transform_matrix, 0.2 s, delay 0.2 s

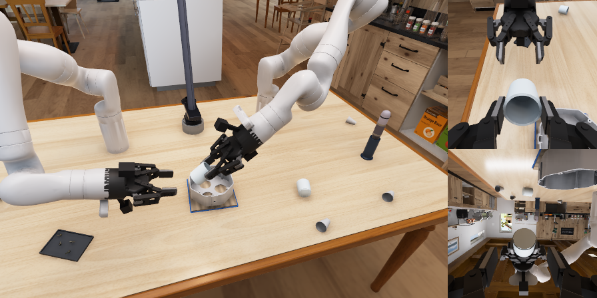R 518 -161 948, 0 98 -21, -100 0 -3, 62. L 514 -44 973, 1 -79 -61, -100 1 -3, 43. Camera 1028 -170 1438, -76 24 -61, 28 96 2
right matrix: 0.029 -1.000 0.004 0.518 -0.215 -0.002 0.977 -0.161 -0.976 -0.029 -0.214 0.948; gripper: 0.062
left matrix: -0.032 -0.999 0.013 0.514 -0.610 0.009 -0.792 -0.044 0.791 -0.033 -0.610 0.973; gripper: 0.043

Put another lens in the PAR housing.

right matrix: 0.155 -0.988 -0.002 0.485 -0.382 -0.062 0.922 -0.249 -0.911 -0.143 -0.387 0.944
left matrix: -0.168 -0.985 0.028 0.469 -0.846 0.129 -0.517 -0.018 0.506 -0.111 -0.856 0.945; gripper: 0.030
